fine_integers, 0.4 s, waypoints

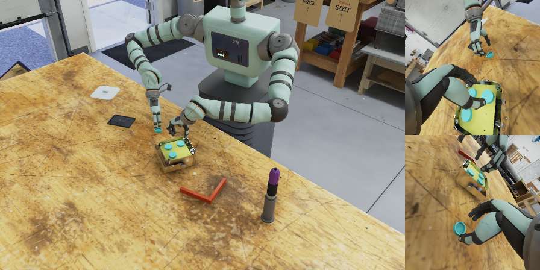R 412 -188 47, 1 1 -100, 77 64 2, 44, tips 13 11 105, 20 67 105, 5 68 106. L 487 -3 106, -8 -2 -100, -18 98 0, 39, tips 13 -13 105, 20 -65 106, 6 -65 105. Base. Camera 1424 748 1026, -65 -45 -61, -56 83 0
41238,-18782,4714,13251,28392,222,4399,1290,1105,10469,1994,6720,10529,489,6808,10559,48735,-326,10553,2752,-30484,144,3945,1269,-1317,10466,1988,-6509,10586,555,-6534,10531,0,0,0

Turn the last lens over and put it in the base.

41258,-18643,1303,13248,28387,222,4419,1299,1086,10469,1992,6734,10531,486,6812,10557,48732,-328,10553,2752,-30483,146,3962,1289,-1271,10469,1986,-6530,10588,558,-6526,10535,3,15,0
